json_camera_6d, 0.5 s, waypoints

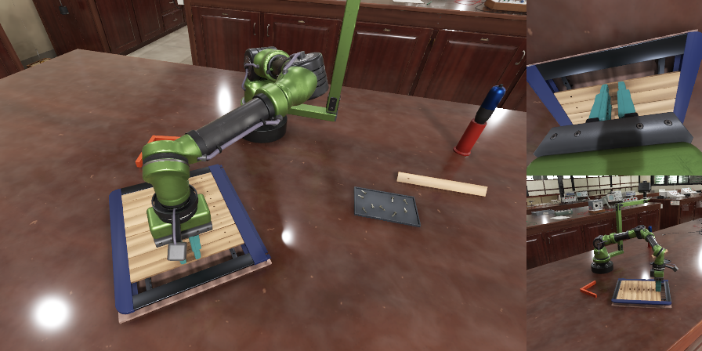R -142 147 540, -3 75 66, -91 25 -32, 17. Camera 508, 2 -75 -66
{"arm": {"position": [-0.142, 0.147, 0.540], "rotation": [0.407, 0.614, -0.677, -0.913, 0.250, -0.322], "gripper": 0.017}}

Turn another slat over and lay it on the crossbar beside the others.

{"arm": {"position": [-0.142, 0.142, 0.535], "rotation": [0.406, 0.614, -0.677, -0.913, 0.250, -0.322], "gripper": 0.032}}
